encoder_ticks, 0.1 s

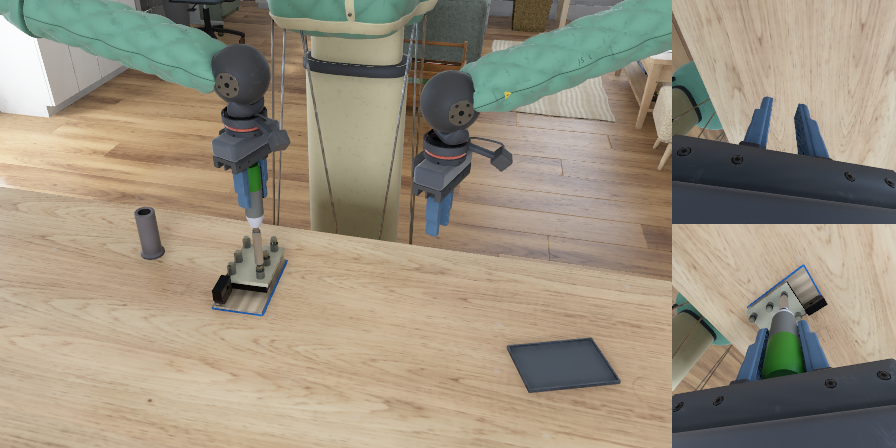R joints 78 31 -101 114 -106 78 14, 622 -10 212, -3 0 -100, 94 -34 -3, 31. L joints 75 62 -103 122 69 -72 -45, 589 295 185, 0 0 -100, 94 -34 0, 26. Torso joints 856. Base. Camera 1413 334 721, -81 -21 -55, -24 97 0
2935,2406,895,3341,846,2940,2211,31,2905,2753,874,3441,2832,1227,1532,26,856,0,0,2048

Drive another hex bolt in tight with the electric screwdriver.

2935,2406,895,3339,848,2940,2209,0,2906,2753,874,3441,2832,1226,1533,26,856,0,0,2048
